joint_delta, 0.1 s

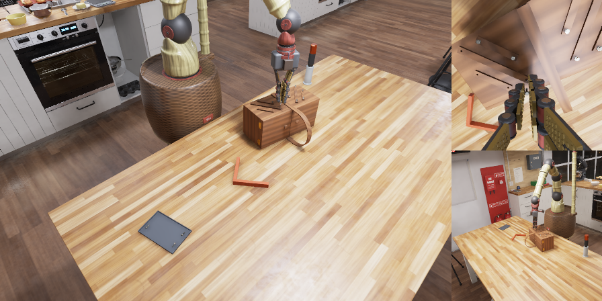R joints -19 3 33 104 -8 37 60, 501 139 968, 7 -6 -100, 57 82 -1, 6. Torso joints 225. Base. Camera 1090 -684 1587, -55 49 -67, 68 73 -2

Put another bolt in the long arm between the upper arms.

R496504507501497487505494 B500500500
